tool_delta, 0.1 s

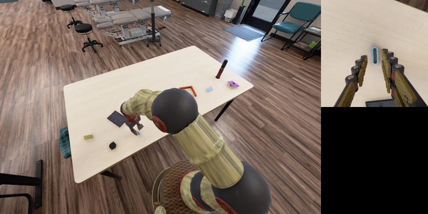R -172 800 371, 1 100 0, -64 1 -77, 31. Base. Camera 846, 0 81 59, 100 0 0

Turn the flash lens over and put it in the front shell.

R500502513500500500497
